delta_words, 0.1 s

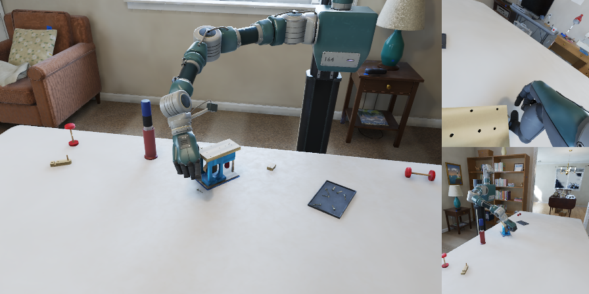R -56 606 847, 20 98 8, 13 5 -99, 2, tips 17 34 106, 18 60 107, 6 44 74, -10 40 66, -21 39 59. Base. Camera 662, 1 51 86, 100 -1 0

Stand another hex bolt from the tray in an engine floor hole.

R down 2 close 1t500500500i499500500m500500500r500500500l500500500 B500500500
